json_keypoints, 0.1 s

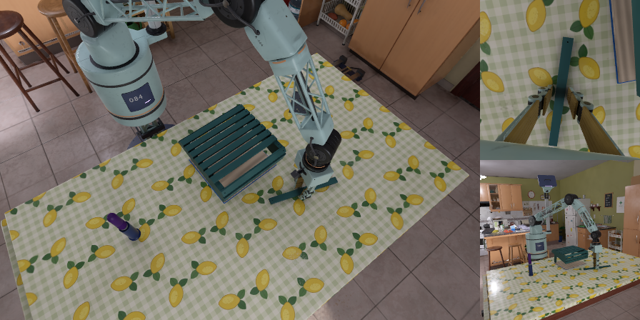R 859 352 29, 1 0 -100, -96 28 0, 42. Base. Camera 1074 -115 1050, -40 29 -87, 58 82 0
{"arm": {"points": [858.9, 351.6, 149.2, 889.3, 343.2, 29.3, 829.7, 360.8, 29.1]}, "base": [0.0, 0.0, 0.000]}

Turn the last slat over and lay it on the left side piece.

{"arm": {"points": [858.0, 349.2, 149.4, 888.1, 340.4, 29.5, 828.4, 358.0, 29.3]}}
